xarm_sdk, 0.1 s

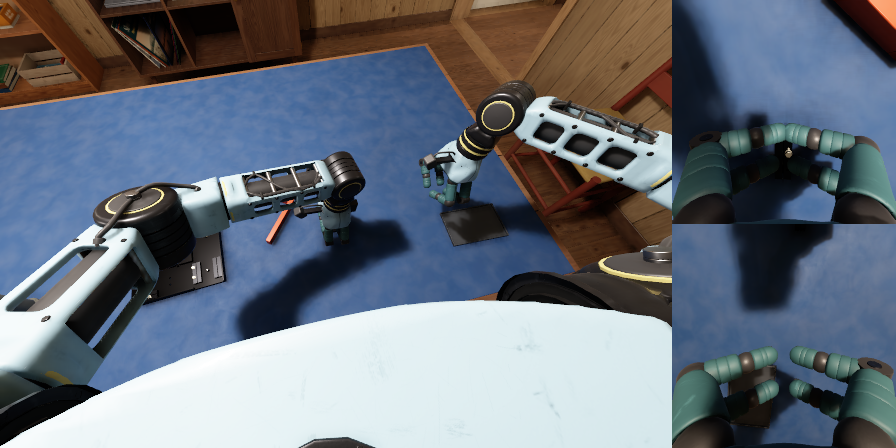R 383 -305 868, -2 21 -98, 99 11 0, 10, tips 19 -13 109, 19 13 109, -19 13 109, -19 -13 109. L 391 -64 762, 0 13 -99, 100 1 0, 0, tips 19 6 107, 19 -4 107, -19 -12 110, -19 11 109. Base. Camera 114 -16 1369, 43 -10 -90, -22 -97 0
right.set_servo_cartesian([383.2, -305.2, 868.1, 179.9, -12.0, 96.1])
right.set_gripper_position(73)
right.move_thumb(18.6, -13.0, 109.0)
right.move_index(18.6, 12.8, 109.0)
right.move_middle(-18.6, 12.6, 108.9)
right.move_ring(-18.6, -13.0, 108.9)
left.set_servo_cartesian([391.5, -64.0, 762.0, -180.0, -7.3, 90.7])
left.set_gripper_position(0)
left.move_thumb(18.6, 6.1, 107.2)
left.move_index(18.6, -4.5, 107.3)
left.move_middle(-18.6, -12.1, 109.7)
left.move_ring(-18.6, 11.2, 109.0)
base.move(0.0, 0.0, 0.0)

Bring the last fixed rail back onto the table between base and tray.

right.set_servo_cartesian([383.3, -305.0, 868.1, 179.9, -12.0, 96.1])
right.move_thumb(18.6, -12.7, 109.1)
right.move_index(18.6, 12.6, 109.2)
right.move_middle(-18.6, 12.7, 108.8)
right.move_ring(-18.6, -12.5, 108.6)
left.set_servo_cartesian([391.5, -63.9, 762.1, -180.0, -7.3, 90.7])
left.move_thumb(18.6, 12.1, 107.2)
left.move_index(18.6, -9.5, 106.3)
left.move_middle(-18.6, -11.1, 105.7)
left.move_ring(-18.6, 10.3, 105.9)
base.move(-0.1, 0.0, 0.0)
